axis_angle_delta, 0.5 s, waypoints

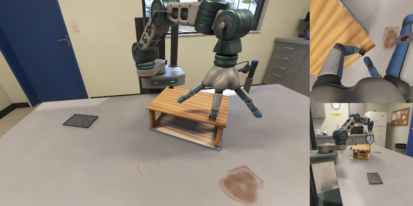R 647 127 172, 0 0 -100, 84 -54 0, 28, tips 0 -23 157, 124 0 138, 0 23 158, -124 0 138. Base. Camera 1024 -125 448, -86 10 -51, 14 99 -4

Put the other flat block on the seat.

position: -6.9 5.5 3.0; rotation: 0.01 -0.02 1.00 20.1; gripper: 2.7; thumb: 0.0 0.1 0.0; index: 0.0 0.0 0.0; middle: 0.0 0.0 0.0; ring: 0.0 0.0 0.0
base: 0.0 0.0 0.0
